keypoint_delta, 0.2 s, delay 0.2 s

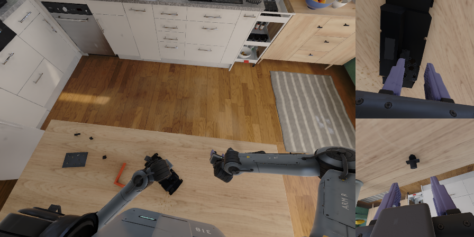R 249 774 72, 20 87 46, -92 0 39, 56. L -72 735 -13, 0 100 0, 70 0 72, 36. Base. Head 10 68. Camera 865, 0 93 38, 100 0 0

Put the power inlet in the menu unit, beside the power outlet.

R502537516499502498499501498 L500500500 B500500500 E501500
